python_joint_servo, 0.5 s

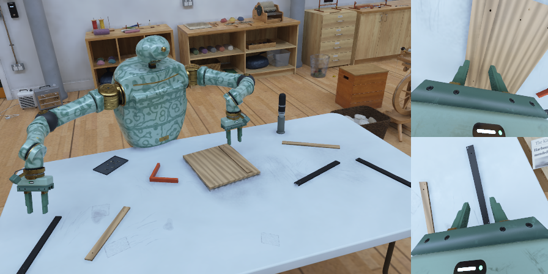R joints 83 83 -65 67 -128 87 0, 497 -705 122, 26 -23 -94, -65 -76 0, 45. L joints 101 34 -83 93 -133 117 9, 559 159 120, 1 1 -100, -20 -98 -1, 44. Torso joints 205. Base. Camera 1679 -773 893, -73 50 -46, 59 81 -5
right.servo_j([1.444, 1.453, -1.136, 1.177, -2.230, 1.521, -0.006])
right.gripper.move(0.045)
left.servo_j([1.754, 0.586, -1.449, 1.627, -2.317, 2.043, 0.151])
left.gripper.move(0.044)
torso.move(0.205)
base.move(0.000, 0.000, 0.000)

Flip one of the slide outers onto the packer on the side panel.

right.servo_j([1.394, 1.450, -1.147, 1.172, -2.185, 1.448, 0.028])
